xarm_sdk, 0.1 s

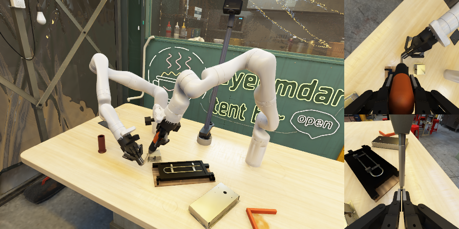R 497 -194 849, 14 79 -60, 98 -17 0, 2. L 516 -91 1019, -7 -41 -91, -76 -57 32, 35. Camera 1173 251 1484, -83 -36 -42, -43 90 8
right.set_servo_cartesian([497.4, -193.9, 848.8, -179.7, -52.9, 79.7])
right.set_gripper_position(17)
left.set_servo_cartesian([515.6, -91.1, 1019.4, 160.8, -15.4, -47.6])
left.set_gripper_position(347)

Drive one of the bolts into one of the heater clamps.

right.set_servo_cartesian([497.4, -193.9, 848.9, -179.7, -52.8, 79.8])
right.set_gripper_position(0)
left.set_servo_cartesian([515.6, -91.0, 1019.4, 160.7, -15.5, -47.5])
left.set_gripper_position(252)
